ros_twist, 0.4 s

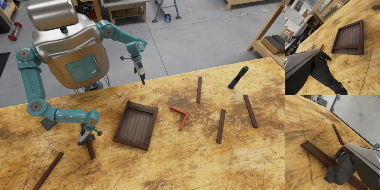R 555 -201 7, 15 -1 -99, -8 -100 0, 13, tips 18 27 106, 17 67 107, 7 43 67. L 387 302 153, -10 0 -100, -100 0 10, 72, tips 15 12 123, 15 -105 124, 6 -43 75. Base. Camera 973 -25 961, -47 28 -84, 54 84 -3

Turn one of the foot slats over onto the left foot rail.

right_twist: {linear: {x: 0.000, y: -0.001, z: 0.041}, angular: {x: 0.00, y: 0.00, z: 0.00}}
right_gripper: {position: 0.000}
right_thumb: {thumb_x: 0.000, thumb_y: 0.000, thumb_z: 0.000}
right_index: {index_x: 0.000, index_y: 0.000, index_z: 0.000}
right_middle: {middle_x: 0.000, middle_y: 0.003, middle_z: -0.007}
left_twist: {linear: {x: 0.000, y: 0.000, z: 0.000}, angular: {x: 0.00, y: 0.00, z: 0.00}}
left_gripper: {position: 0.072}
left_thumb: {thumb_x: 0.000, thumb_y: 0.000, thumb_z: 0.000}
left_index: {index_x: 0.000, index_y: 0.000, index_z: 0.000}
left_middle: {middle_x: 0.000, middle_y: 0.000, middle_z: 0.000}
cmd_vel: {linear: {x: 0.000, y: 0.000}, angular: {z: 0.000}}
